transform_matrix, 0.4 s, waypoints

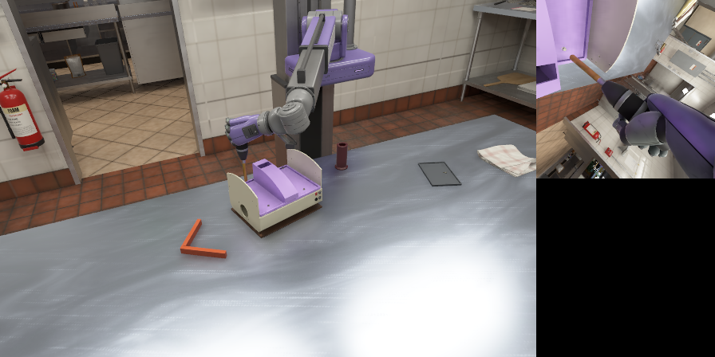R 482 -537 250, -97 -12 -19, 17 -96 -24, 0, tips 36 65 101, 19 31 75, 5 29 74, -8 26 68, -19 29 65. Base. Camera 1470 -762 711, -80 27 -53, 35 93 -6
matrix: 0.157 0.168 -0.973 0.482 0.265 -0.956 -0.122 -0.537 -0.951 -0.239 -0.195 0.250; gripper: 0.000; thumb: 0.036 0.065 0.101; index: 0.019 0.031 0.075; middle: 0.005 0.029 0.074; ring: -0.008 0.026 0.068; little: -0.019 0.029 0.065
base: 0.000 0.000 0.000

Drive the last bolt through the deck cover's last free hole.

matrix: 0.157 0.185 -0.970 0.484 0.275 -0.951 -0.137 -0.534 -0.948 -0.246 -0.200 0.278; thumb: 0.033 0.071 0.098; index: 0.019 0.031 0.056; middle: 0.005 0.029 0.072; ring: -0.009 0.027 0.056; little: -0.015 0.031 0.062
